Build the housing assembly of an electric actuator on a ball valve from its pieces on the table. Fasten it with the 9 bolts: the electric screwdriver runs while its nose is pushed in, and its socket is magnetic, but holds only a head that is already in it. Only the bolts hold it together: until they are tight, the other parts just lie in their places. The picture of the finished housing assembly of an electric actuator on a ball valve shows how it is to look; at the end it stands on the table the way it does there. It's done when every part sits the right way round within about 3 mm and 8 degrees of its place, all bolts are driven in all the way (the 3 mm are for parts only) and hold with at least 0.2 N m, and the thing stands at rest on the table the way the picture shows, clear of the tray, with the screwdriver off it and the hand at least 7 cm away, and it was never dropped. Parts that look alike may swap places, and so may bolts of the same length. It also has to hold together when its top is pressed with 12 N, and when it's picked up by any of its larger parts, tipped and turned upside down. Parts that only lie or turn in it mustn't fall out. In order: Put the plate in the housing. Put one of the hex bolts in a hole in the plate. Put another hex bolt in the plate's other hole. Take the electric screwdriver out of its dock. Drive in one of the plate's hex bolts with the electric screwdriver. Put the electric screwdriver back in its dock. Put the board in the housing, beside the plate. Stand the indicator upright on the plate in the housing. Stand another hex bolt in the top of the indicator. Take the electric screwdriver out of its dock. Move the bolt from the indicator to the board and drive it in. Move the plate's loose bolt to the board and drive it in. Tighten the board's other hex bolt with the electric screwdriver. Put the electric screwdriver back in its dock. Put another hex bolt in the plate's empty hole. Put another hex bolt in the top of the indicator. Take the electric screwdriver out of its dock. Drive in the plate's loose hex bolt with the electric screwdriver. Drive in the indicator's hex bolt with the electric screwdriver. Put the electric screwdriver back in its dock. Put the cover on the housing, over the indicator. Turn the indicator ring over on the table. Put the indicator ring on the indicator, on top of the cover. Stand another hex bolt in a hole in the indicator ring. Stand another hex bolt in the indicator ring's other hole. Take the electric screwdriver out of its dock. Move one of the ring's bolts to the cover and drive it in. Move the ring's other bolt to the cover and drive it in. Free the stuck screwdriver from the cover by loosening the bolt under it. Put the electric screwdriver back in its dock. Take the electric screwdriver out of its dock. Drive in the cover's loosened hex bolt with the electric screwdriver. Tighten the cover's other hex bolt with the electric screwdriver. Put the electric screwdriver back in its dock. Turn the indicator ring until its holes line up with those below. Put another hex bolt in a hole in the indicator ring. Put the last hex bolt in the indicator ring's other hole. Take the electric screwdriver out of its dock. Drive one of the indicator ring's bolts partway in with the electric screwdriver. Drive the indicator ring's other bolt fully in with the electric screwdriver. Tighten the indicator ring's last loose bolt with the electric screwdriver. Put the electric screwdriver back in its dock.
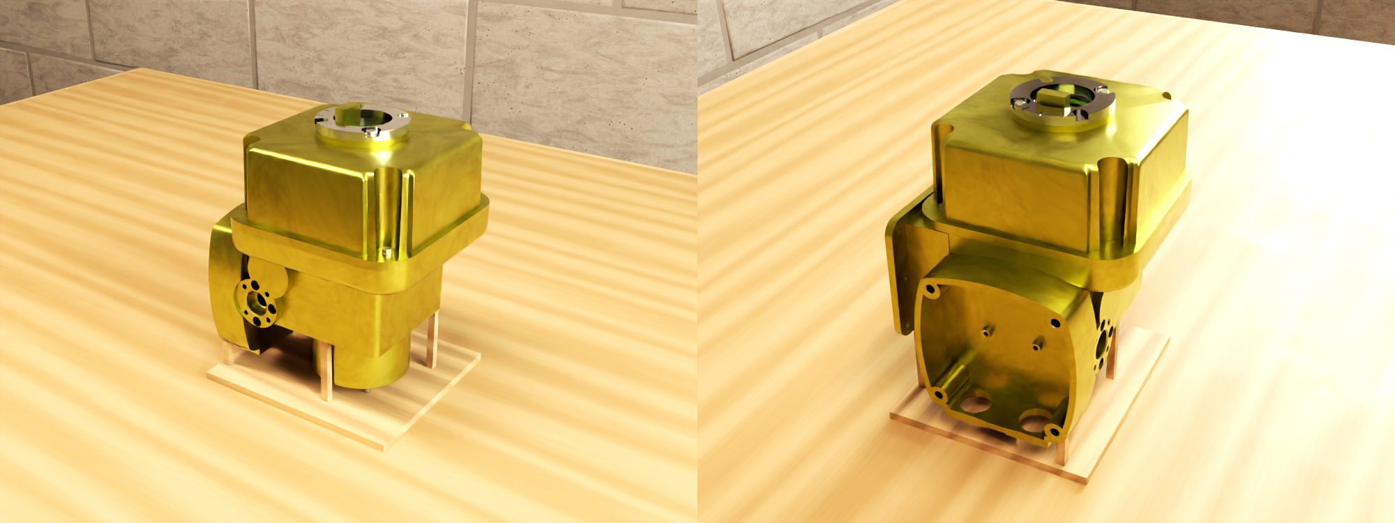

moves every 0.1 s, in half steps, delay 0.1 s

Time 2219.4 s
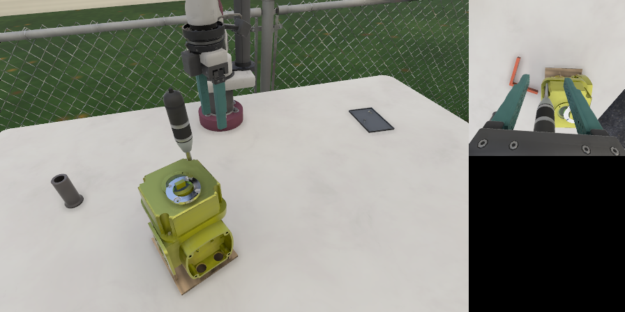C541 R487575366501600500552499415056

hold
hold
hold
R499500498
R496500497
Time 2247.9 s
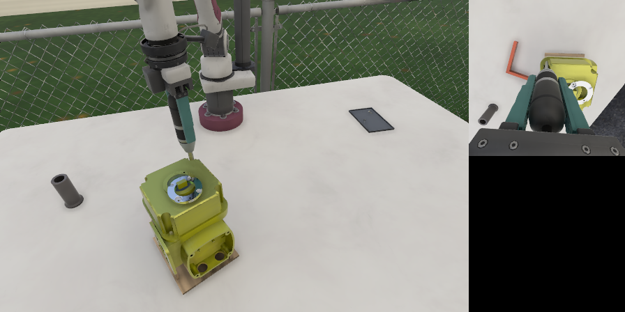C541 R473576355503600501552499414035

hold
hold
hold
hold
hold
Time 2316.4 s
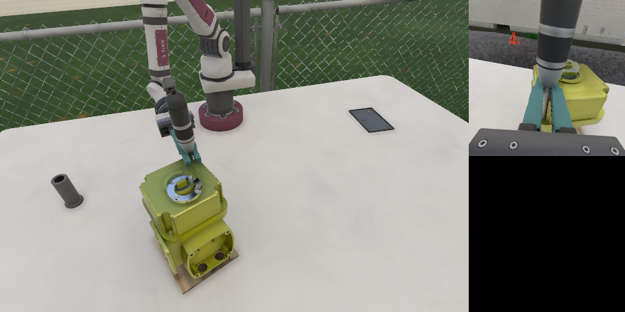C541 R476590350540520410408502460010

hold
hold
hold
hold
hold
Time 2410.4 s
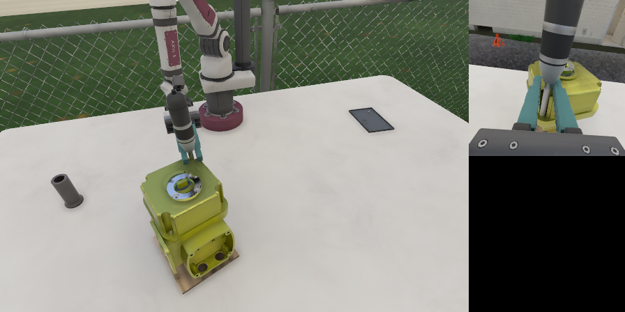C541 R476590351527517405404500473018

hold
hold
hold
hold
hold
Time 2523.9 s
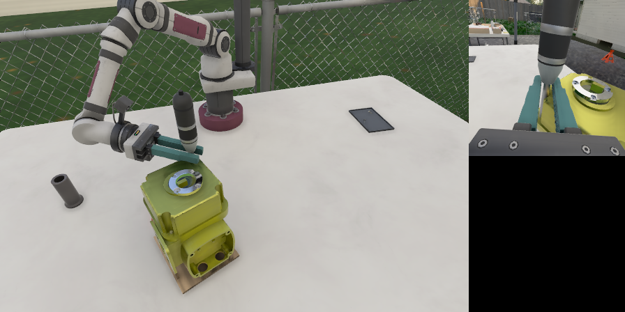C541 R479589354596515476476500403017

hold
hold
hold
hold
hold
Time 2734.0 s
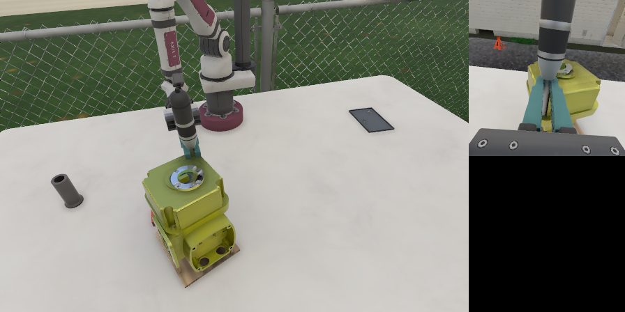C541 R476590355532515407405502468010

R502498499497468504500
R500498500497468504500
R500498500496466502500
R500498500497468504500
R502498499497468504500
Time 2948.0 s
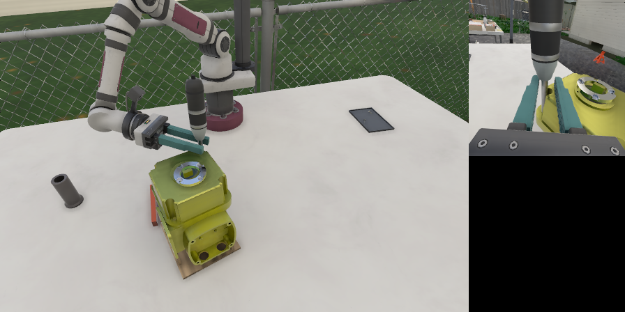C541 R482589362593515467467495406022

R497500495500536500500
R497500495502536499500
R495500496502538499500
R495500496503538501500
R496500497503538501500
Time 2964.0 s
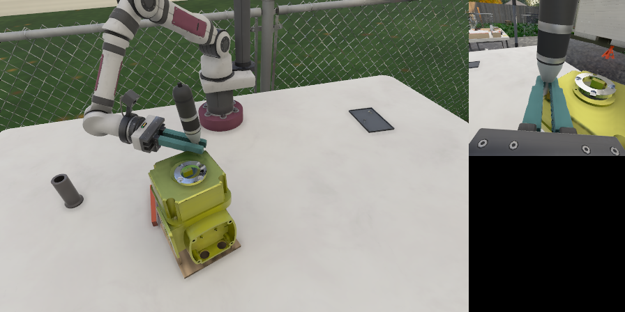C541 R481589362595514474473506404010

R496500500497514504500
R497500499498526501500
R498500496500534500500
R499500494502536499500
R500500496502536499500
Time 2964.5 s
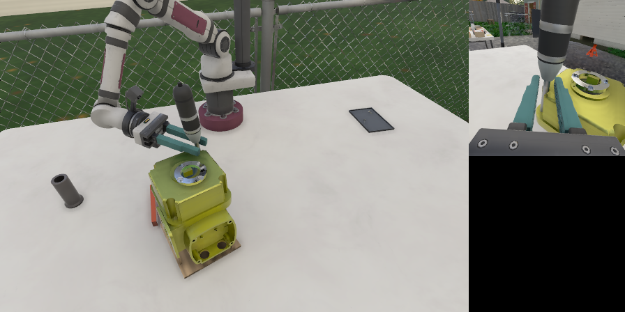C541 R480589361588515455454504411024

R498500496500534500500
R496500497500534500500
R496500497500534500500
R496500497500536500500
R498500496502536499500
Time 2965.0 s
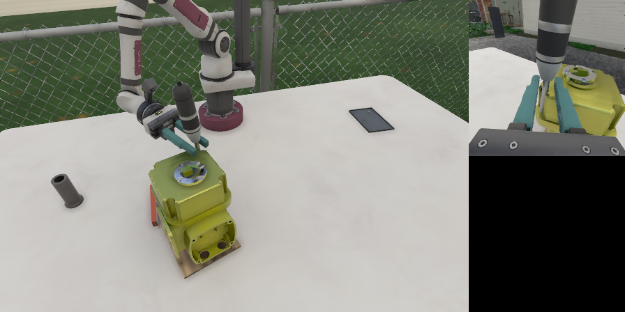C541 R479589360570514430428505430024

R498500496502534499500
R496500497501534502500
R496500497500536500500
R496500497500534500500
R497500499500520500500
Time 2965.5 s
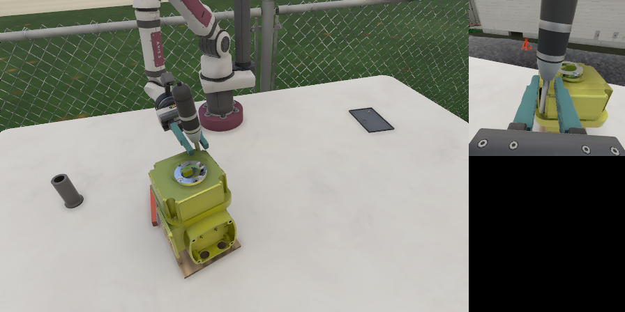C541 R478590359543515411410506457024

hold
hold
R500500500500500500476
hold
hold
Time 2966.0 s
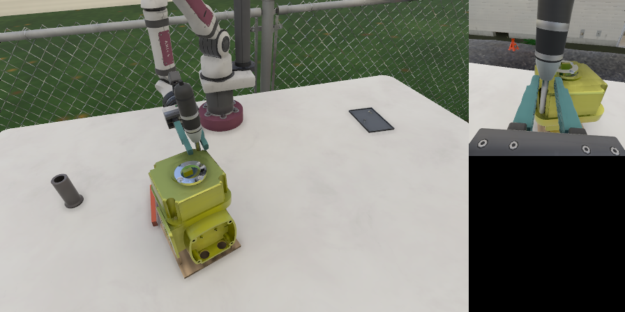C541 R478590359538515409407505463024

hold
hold
hold
hold
hold
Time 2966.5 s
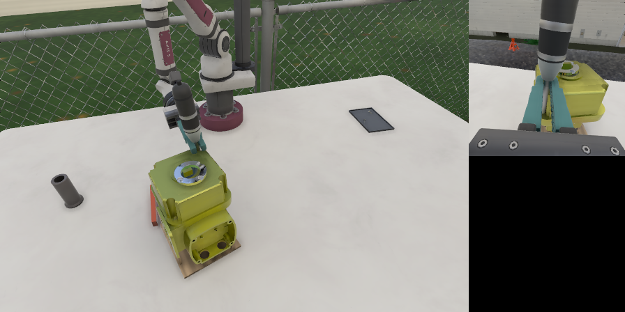C541 R478590360538515409408506462010

hold
hold
R498500496499498503500
R499500498499488503500
R501500497497478504500
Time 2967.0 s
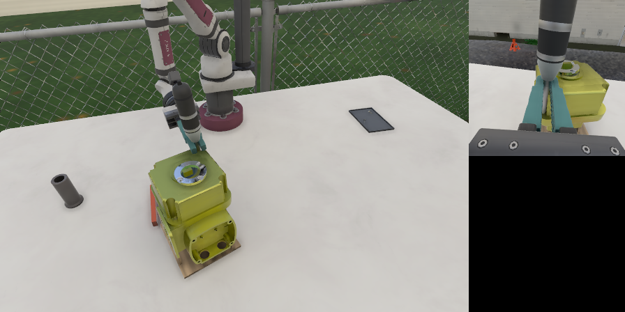C541 R478590360540516410408507460010

R502498499496472502500
R502498499496472502500
R502498499498470501500
R501498497499470503500
R500498500498470501500
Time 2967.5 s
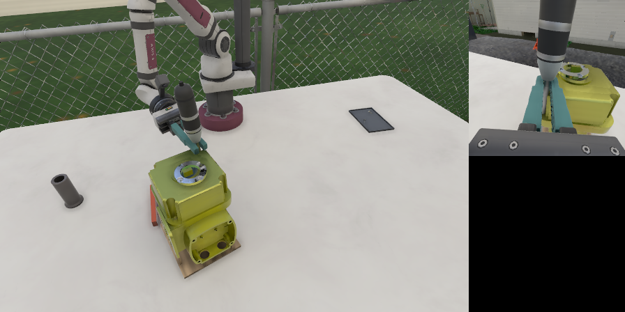C541 R479590360563515424423507437009

R500498500496472502500
R502498499496472502500
R503500501496472502500
R503500501496472500500
R502500499496470500500
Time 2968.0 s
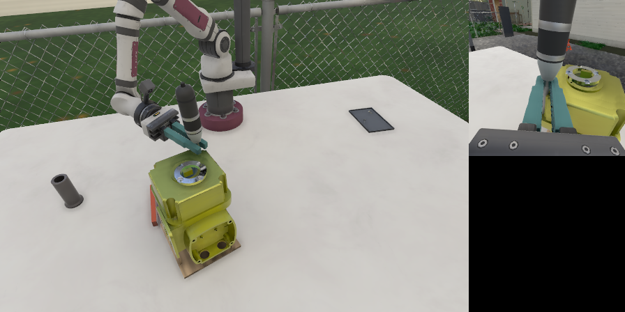C541 R480589361582516444443506418009

R502500499496470502500
R502500499496472502500
R503500501497472499500
R503500501497474499500
R502500499497482499500
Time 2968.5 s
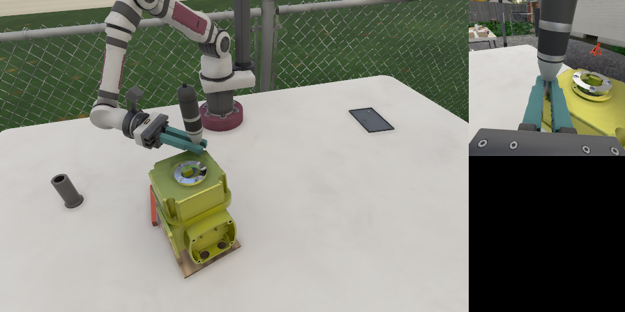C541 R481589361594515469468506406010

hold
R501500497
hold
hold
hold
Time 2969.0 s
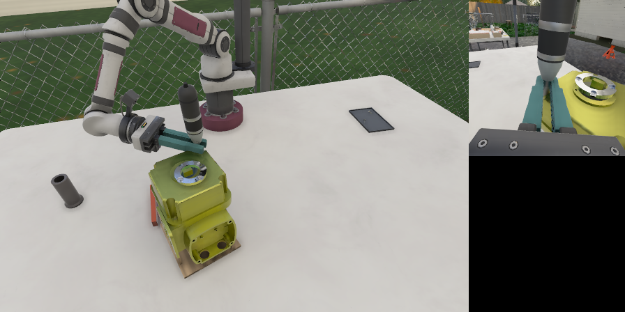C541 R481589362595515474473506404010

hold
hold
hold
hold
R499500498496500502515
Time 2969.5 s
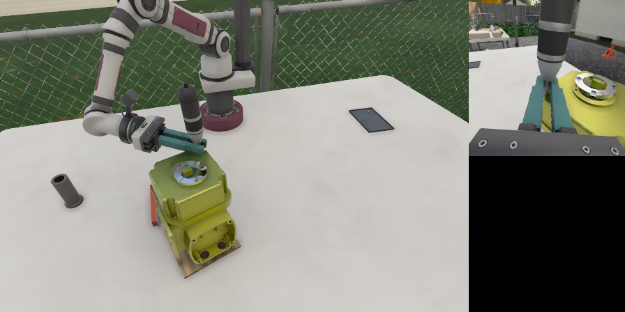C541 R481589362595515474473506404009

R499500498496500502513
R497500499498504501500
R497502499500518500500
R499500498500532500500
R498498496498536501500
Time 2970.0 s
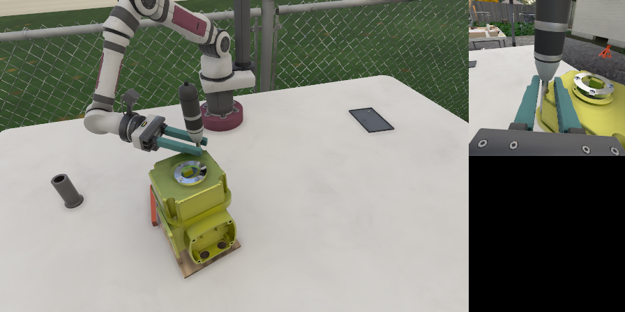C541 R481589361593515466465506407023

R497500495498536501500
R497500495500534500500
R498500496500534500500
R498500496500536500500
R496500497500536500500
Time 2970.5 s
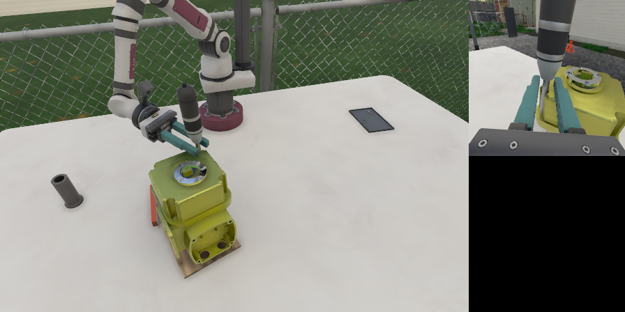C541 R480589360577515438436505423023

R496500497500536500500
R498500496500534500500
R498500496500534500500
R496500497500534500500
R496500497501536502500
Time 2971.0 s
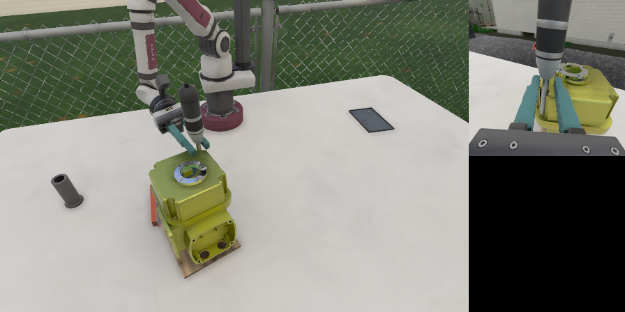C541 R479590359552515416415505448023

R497500499499530503500
hold
R500500500500504500500
R499500498
R500500500500500500477
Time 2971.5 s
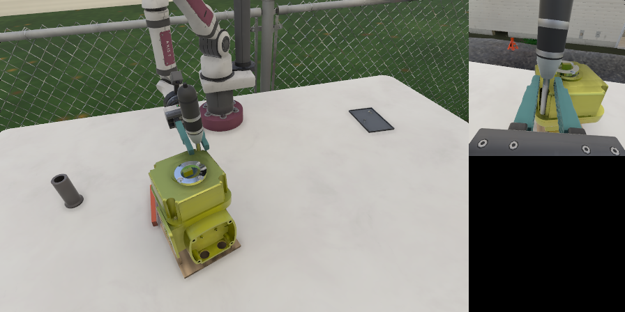C541 R478590359537515409407504463023

R500500500
hold
hold
hold
hold
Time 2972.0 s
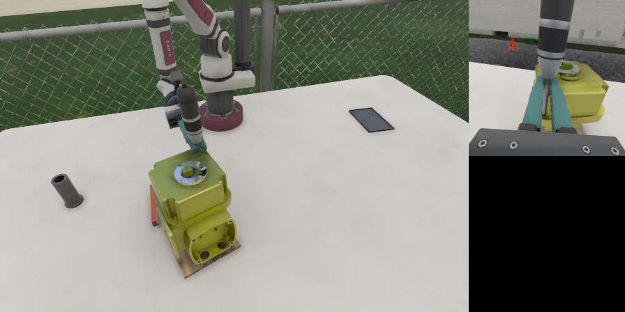C541 R478590359538515409407504462010

R499500498498494501500
R501500497498482501500
R501500497498474501500
R502498499498472501500
R502498499498472501500
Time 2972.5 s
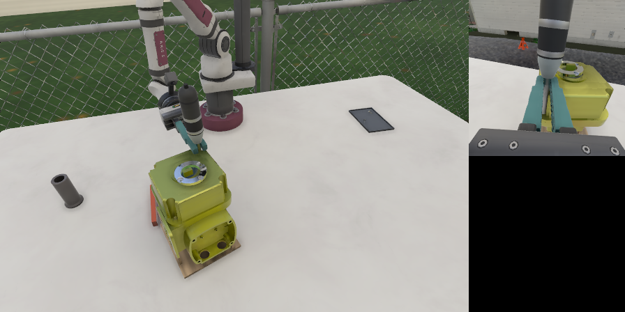C541 R479590360551515415414504449010

R502498499498470501500
R502498499497470499500
R502498499497470499500
R504498498498470501500
R504498498498472501500
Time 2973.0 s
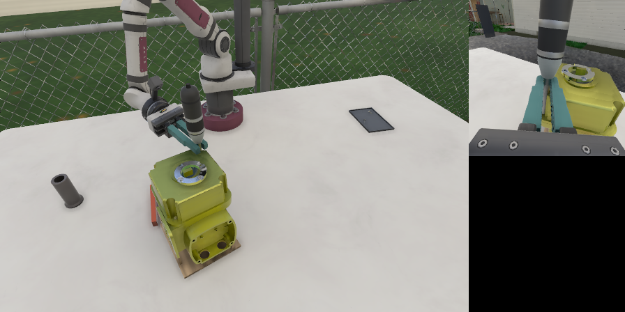C541 R480590360573516433432505427010

R502498499496472500500
R502498499497472499500
R502498499497470499500
R504500500497472499500
R504500500497472499500
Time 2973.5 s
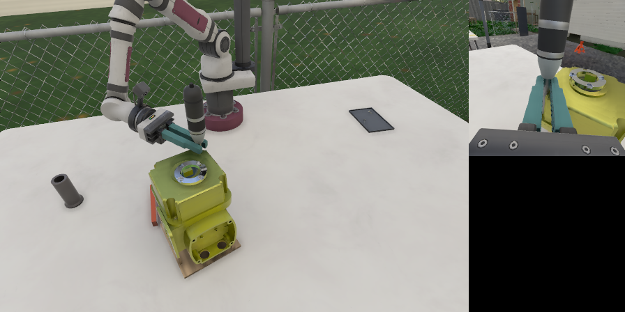C541 R481589361589515456455505411010

R504500500498472501500
R503500501498476501500
R502500499497488499500
hold
hold
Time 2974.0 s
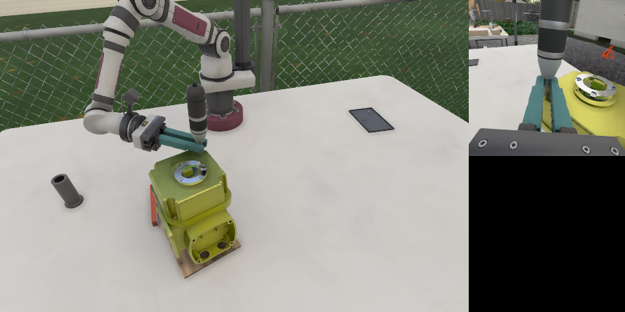C541 R481589362595515474473504404010

hold
R502500499500500500500
hold
hold
hold
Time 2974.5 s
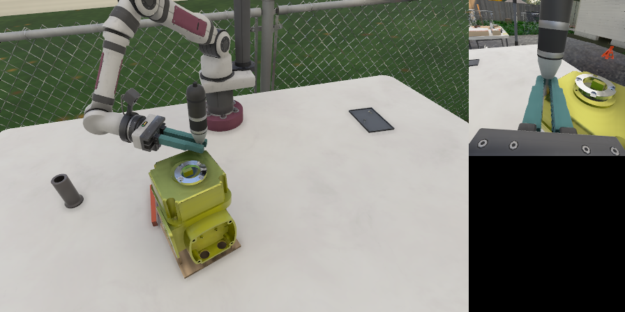C541 R481589362595515474473504404010

hold
hold
hold
hold
hold
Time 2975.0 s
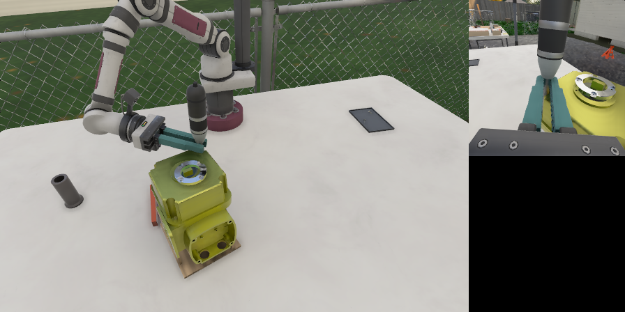C541 R481589362595516474473504404010

hold
hold
hold
hold
hold
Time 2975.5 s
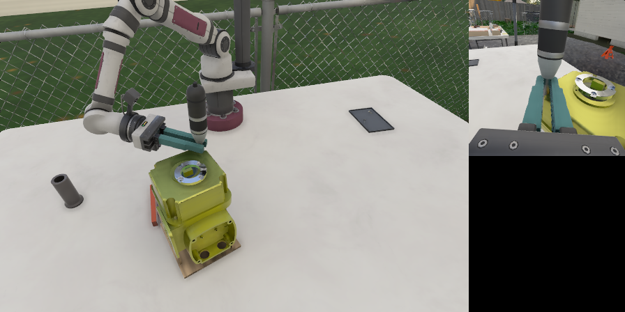C541 R481589362595516474473504404010

hold
hold
hold
hold
hold
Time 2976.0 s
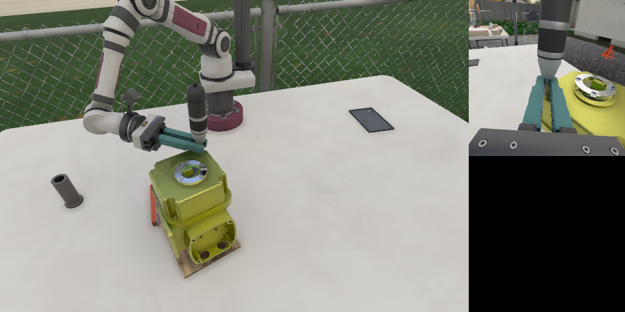C541 R481589362595516474473504404010

hold
hold
hold
hold
hold
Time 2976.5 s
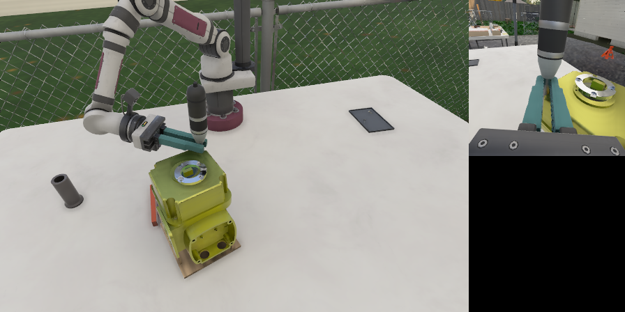C541 R481589362595516474473504404010

hold
hold
hold
hold
hold
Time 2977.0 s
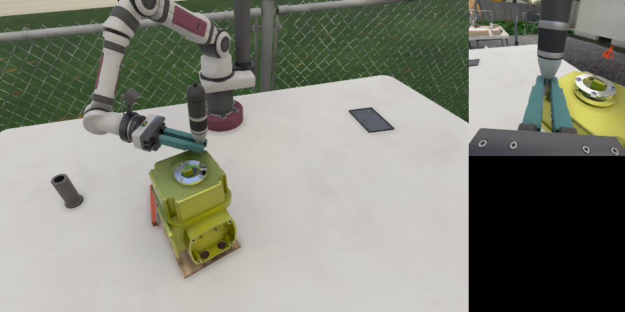C541 R481589362595516474473504404010

hold
hold
hold
hold
hold
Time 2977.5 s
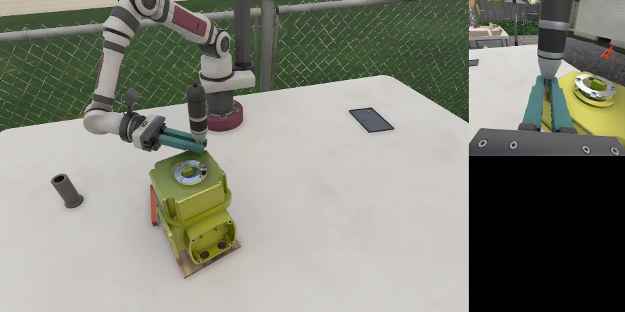C541 R481589362595516474473504404010

hold
hold
hold
hold
hold
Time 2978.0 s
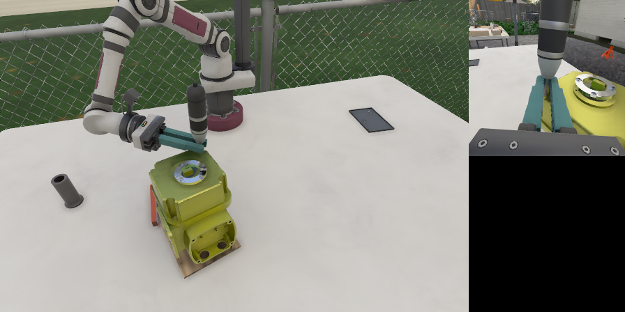C541 R481589362595516474473504404010

hold
hold
hold
hold
hold
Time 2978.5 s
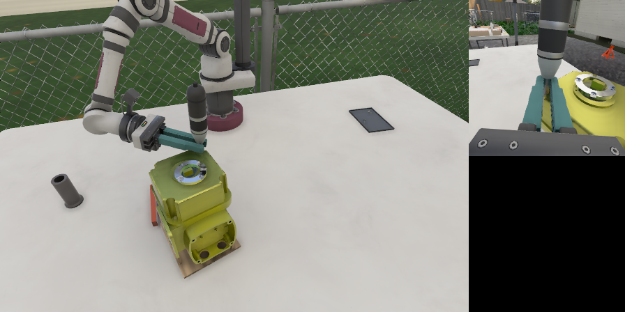C541 R481589362595516474473504404010

hold
R504500498499500498515
R504500498497498499513
hold
R503500496498510501500
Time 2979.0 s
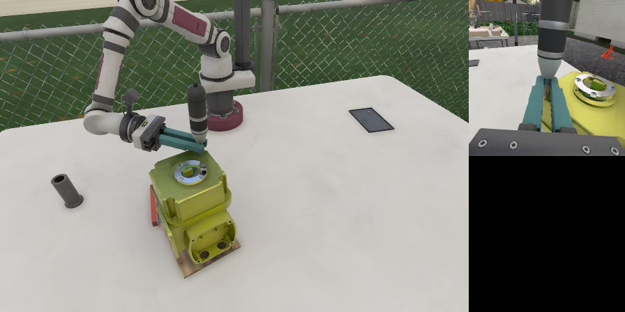C541 R481589362595515474473504404021

R500500496498526501500
R500500496498534501500
R498500496498534501500
R496500497498534501500
R498500496500534500500
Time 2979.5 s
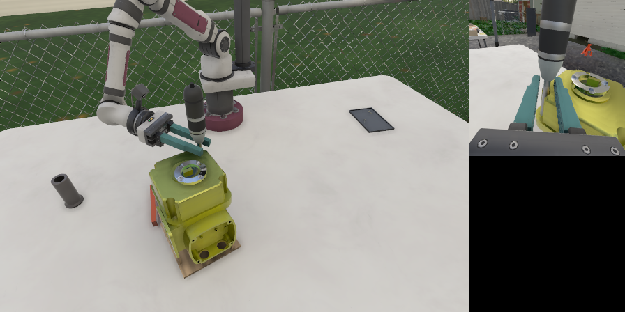C541 R481589361586515452451502413023

R498500496500534500500
R496500497498534501500
R496500497498534501500
R498500496498534501500
R497500495499534503500
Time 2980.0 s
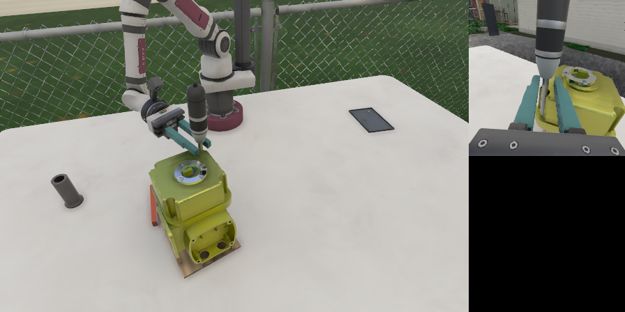C541 R480589360567515427426501433023

R496500497499534503500
R496500497500534500500
R496500497500532500500
R496500497500522500500
R497500499500510500500
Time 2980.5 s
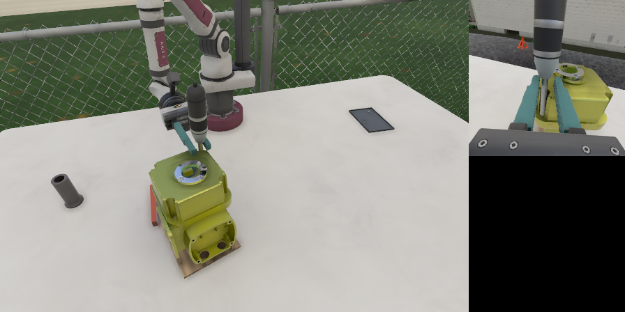C541 R479590359542515410409500458023

hold
R500500500500500500477
hold
hold
R500500500
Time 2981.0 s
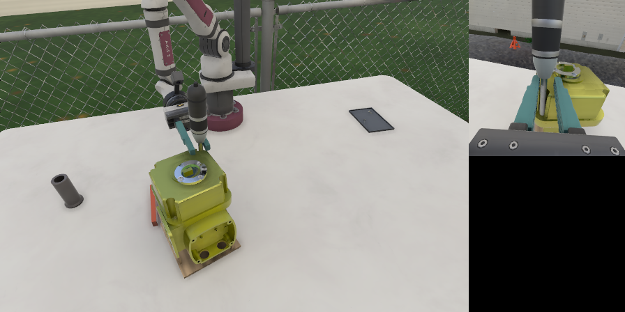C541 R479590359540515409408500460010

hold
hold
hold
R500498500498490501500
R503498501498476501500
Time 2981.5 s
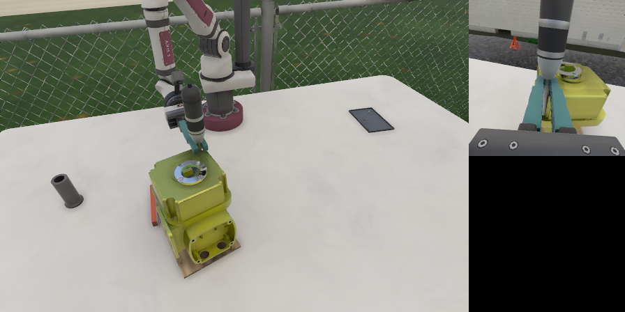C541 R479590359540515410409500459009

R503498501498468501500
R503498501498468501500
R503498501498468501500
R503500501498466501500
R503500501498468501500
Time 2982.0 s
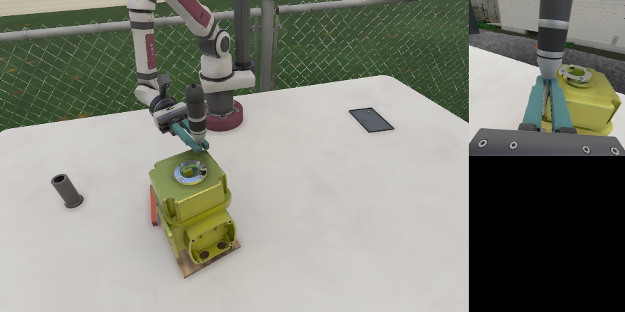C541 R481590360566516426425500434010

R503500501498468501500
R504500503497468499500
R504500503497468499500
R504500503498468501500
R504500503500468500500
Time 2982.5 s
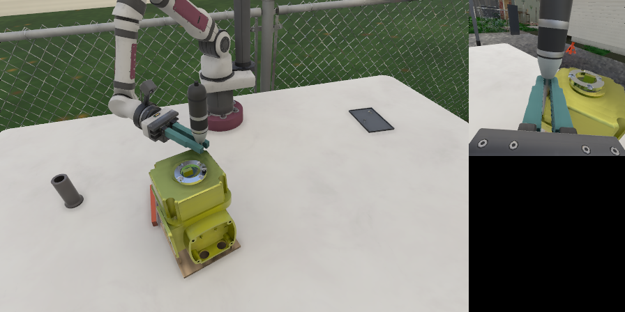C541 R481589361585515449449500414010

R504500503499468498500
R504500503499468498500
R504500503499468498500
R503500505499468498500
R504500503500478500500
